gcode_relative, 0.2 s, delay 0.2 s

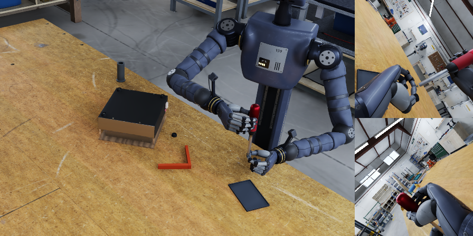R 609 83 315, -23 97 -3, 97 23 4, 23, tips 16 27 124, 21 66 124, 5 63 125, -12 63 122, -28 63 109. L 609 80 143, 44 -89 16, -90 -44 2, 0, tips 18 -39 105, 20 -51 107, 7 -45 63, -10 -43 56, -22 -42 51. Base. Camera 1912 376 1152, -76 -34 -55, -44 89 6

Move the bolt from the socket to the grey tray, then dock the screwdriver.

T1 G91 G1 X0.0 Y0.0 Z0.0 A0.0 B0.0 C0.0 S8.1
T2 G91 G1 X-0.3 Y0.9 Z-3.1
